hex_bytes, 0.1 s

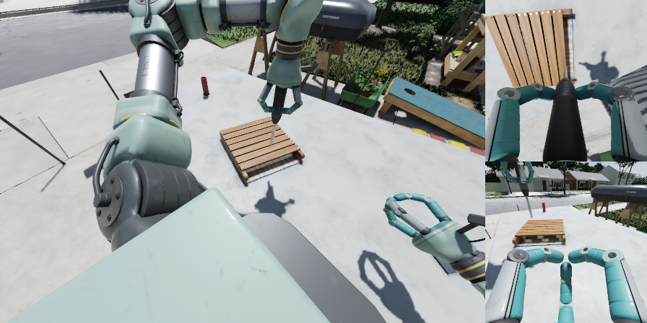R 394 393 195, -34 14 93, 84 49 23, 9, tips 0 -13 133, 11 6 133, -11 6 133. L 110 290 444, 0 100 -1, 77 -1 -64, 28, tips 0 21 132, 19 -14 133, -18 -10 132. Base. Head 50 50. Camera 1352, 0 77 63, 100 0 0

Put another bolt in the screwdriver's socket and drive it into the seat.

8018107EF806808809EF38008008008008008008008008008038187FC800800800E8980080080080080080080080080088F717899800800
